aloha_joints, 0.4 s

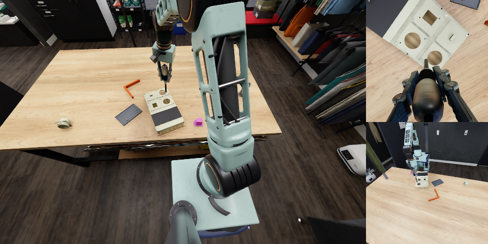R joints -16 33 0 86 5 56 31, 572 179 942, 5 9 -99, 31 95 11, 30. Torso joints 307. Base. Camera -13 129 1426, 50 -5 -87, -9 -100 0
[-0.283, 0.582, -0.002, 1.505, 0.092, 0.976, 0.547, 0.22, 0.307, 0.000, 0.000, 0.000]

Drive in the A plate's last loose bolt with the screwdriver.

[-0.326, 0.620, -0.033, 1.445, 0.031, 1.063, 0.599, 0.14, 0.307, 0.000, 0.000, 0.000]
